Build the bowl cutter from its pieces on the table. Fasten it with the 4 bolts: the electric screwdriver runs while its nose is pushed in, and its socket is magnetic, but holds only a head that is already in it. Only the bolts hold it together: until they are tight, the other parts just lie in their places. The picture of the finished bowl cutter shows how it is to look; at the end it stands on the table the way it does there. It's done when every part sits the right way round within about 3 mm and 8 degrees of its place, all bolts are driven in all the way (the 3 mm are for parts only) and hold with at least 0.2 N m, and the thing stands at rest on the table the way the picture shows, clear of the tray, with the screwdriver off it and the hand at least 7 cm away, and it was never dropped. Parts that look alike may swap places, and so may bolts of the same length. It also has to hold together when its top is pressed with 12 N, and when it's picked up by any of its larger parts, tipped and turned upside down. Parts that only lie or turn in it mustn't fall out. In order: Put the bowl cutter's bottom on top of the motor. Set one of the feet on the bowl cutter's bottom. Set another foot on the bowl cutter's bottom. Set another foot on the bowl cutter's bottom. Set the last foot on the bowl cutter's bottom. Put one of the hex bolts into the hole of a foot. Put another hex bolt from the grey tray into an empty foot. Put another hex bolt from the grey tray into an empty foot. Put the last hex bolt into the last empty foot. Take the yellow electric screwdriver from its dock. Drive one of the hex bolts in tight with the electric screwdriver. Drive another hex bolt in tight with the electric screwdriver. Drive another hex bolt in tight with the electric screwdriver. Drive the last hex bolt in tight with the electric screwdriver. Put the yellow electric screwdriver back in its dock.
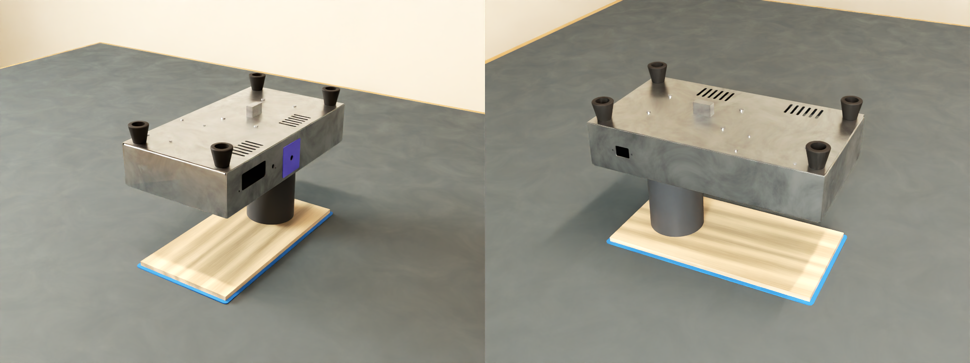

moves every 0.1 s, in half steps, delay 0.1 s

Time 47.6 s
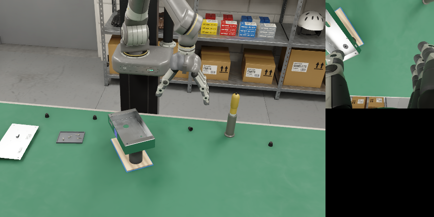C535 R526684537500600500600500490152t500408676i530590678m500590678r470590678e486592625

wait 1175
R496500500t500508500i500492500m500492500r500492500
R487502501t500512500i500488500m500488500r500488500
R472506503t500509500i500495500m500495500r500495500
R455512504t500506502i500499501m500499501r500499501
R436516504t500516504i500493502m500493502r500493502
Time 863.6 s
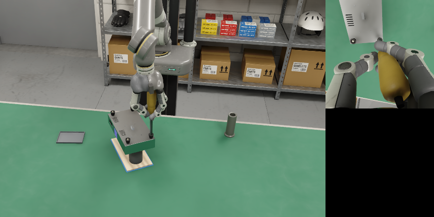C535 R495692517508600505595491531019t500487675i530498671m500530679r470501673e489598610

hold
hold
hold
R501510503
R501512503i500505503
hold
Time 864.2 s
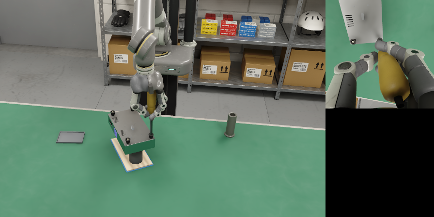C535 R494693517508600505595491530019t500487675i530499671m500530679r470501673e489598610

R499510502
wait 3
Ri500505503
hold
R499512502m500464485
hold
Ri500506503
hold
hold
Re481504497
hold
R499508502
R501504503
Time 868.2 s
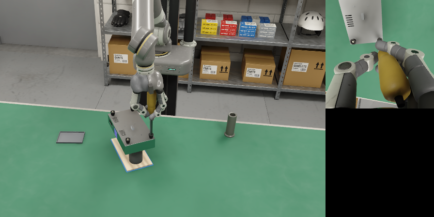C535 R494692517508600505595491530019t500487675i530499672m500530679r470501673e486598610

R499488502
R500480500m500464486
R500472500m500464485
R502474497
R503478492
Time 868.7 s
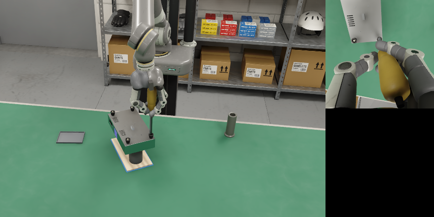C535 R494688517508600505595491530019t500487675i530500673m500530680r470501673e487598611

R503484492
R500490496
R499494497i500508504
hold
hold
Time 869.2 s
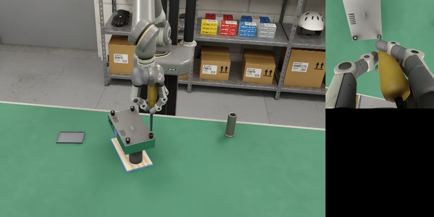C535 R495684515508600506595491530019t500487675i530500673m500530680r470501673e487598610

hold
hold
hold
hold
hold
hold
hold
Rt500519491
hold
hold
Ri500508504
hold
hold
hold
hold
hold
hold
hold
Ri500509504
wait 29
Rm500465486
hold
hold
R496498500i500509504
R489496495
R477492488499500502500
R462488481
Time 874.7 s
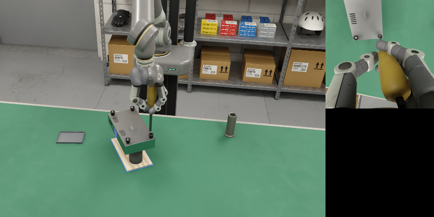C535 R494684515507600506595491530019t500487675i530501673m500530680r470501673e487599609

R448488474498500503500
R435490468
R435496468498500503500
R444504472
R466512483
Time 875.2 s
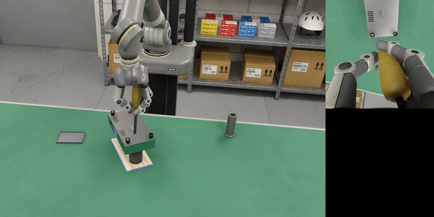C535 R479682507505600504595494530019t500487675i530501673m500530680r470501673e483604604

R485514493
R497510498
R500504500
hold
hold
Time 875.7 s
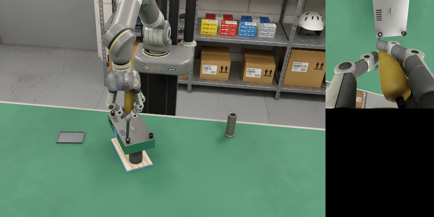C535 R474685505504600504595495530019t500487675i530501673m500530680r470501673e481607601

Ri500510505
hold
hold
Rt500518491i500508504
hold
Ri500508503
hold
hold
hold
hold
hold
hold
hold
hold
hold
hold
hold
hold
hold
hold
hold
hold
hold
Rt500518492
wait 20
R500498504501500498500
R498500506499500497500m500465486
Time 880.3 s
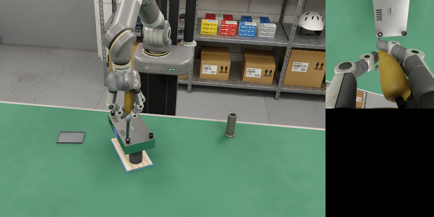C535 R474685505504600504595495530019t500488675i530501674m500530680r470501673e481607601

R495504511499500494500
R495506516499500494500i500507503
R493506515499500494500
R498506511
R497506505
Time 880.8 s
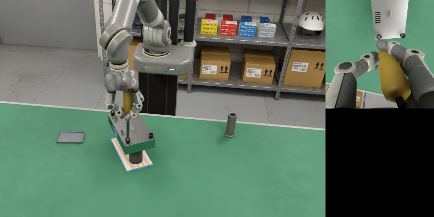C535 R474687508508600503595491530019t500488675i530501674m500530680r470501673e479605604

R500504500
hold
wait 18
R499498502
hold
R497498501
